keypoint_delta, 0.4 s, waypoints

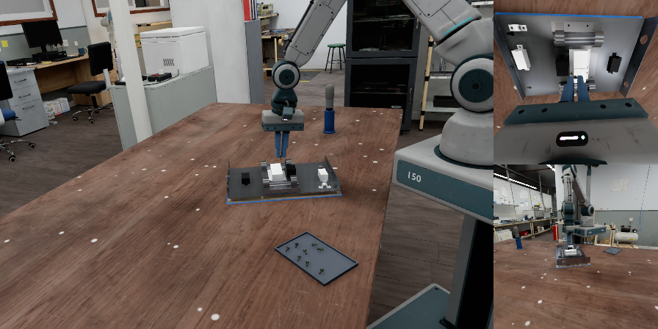R 67 404 994, -10 100 3, -99 -9 -11, 6. Base. Camera 497, -3 40 92, 100 7 0

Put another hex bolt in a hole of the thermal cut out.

R519519554502493433511495437 B500500500
